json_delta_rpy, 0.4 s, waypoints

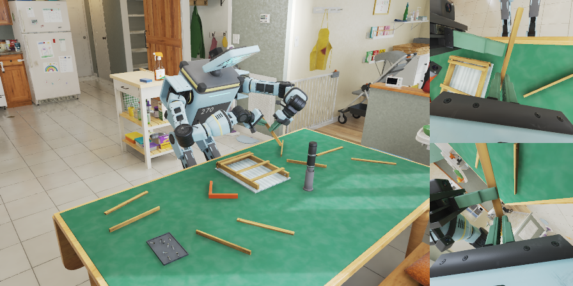R 471 75 195, 0 91 -42, -50 -37 -79, 6. L 524 84 166, -50 -37 -79, 0 91 -42, 6. Base. Camera 1703 -1288 804, -72 59 -37, 63 77 0

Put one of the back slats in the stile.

{"right": {"position": {"x": 1.0, "y": 5.8, "z": -2.3}, "grip": 0.07}, "left": {"grip": 0.00}}
